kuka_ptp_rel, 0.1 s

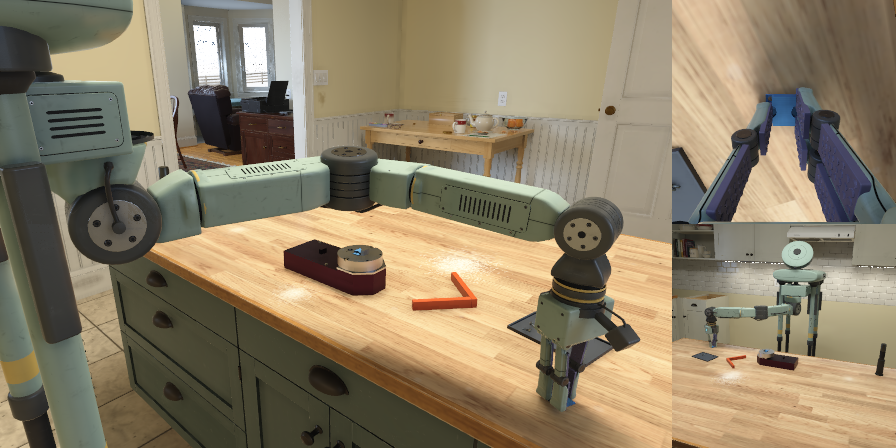R joints 15 93 95 71 86 86 28, 621 -487 783, 0 0 -100, -91 42 0, 19. Torso joints 618. Base. Camera -1 -631 1222, 69 65 -32, 68 -73 -1

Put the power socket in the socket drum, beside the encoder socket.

PTP_REL {A1 -0.52, A2 0.47, A3 -0.31, A4 0.40, A5 -0.33, A6 0.42, A7 -0.38}
GRIP(0.0)
